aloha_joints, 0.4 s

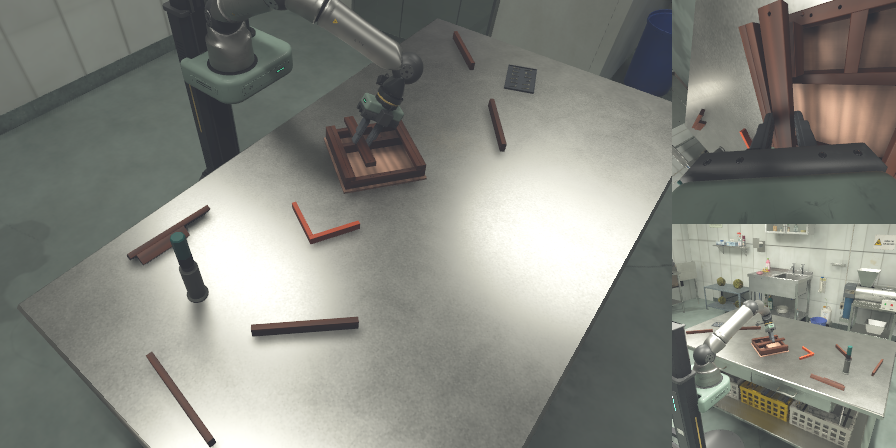R joints 16 55 34 71 -50 87 -117, 630 -70 80, -25 -44 -87, 55 68 -50, 29. Torso joints 430. Base. Camera 1244 -930 933, -42 51 -75, 77 64 0
[0.276, 0.968, 0.586, 1.231, -0.866, 1.514, -2.040, 0.26, 0.430, 0.000, 0.000, 0.000]

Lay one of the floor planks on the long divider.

[0.278, 1.006, 0.590, 1.180, -0.847, 1.546, -2.087, 0.17, 0.430, 0.000, 0.000, 0.000]
